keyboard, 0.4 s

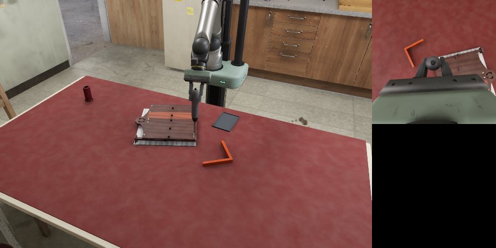R 41 628 1063, -11 82 -57, -98 0 19, 31. Base. Camera 1616, 0 58 81, 100 0 0

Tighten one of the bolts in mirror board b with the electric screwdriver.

> f8 x31
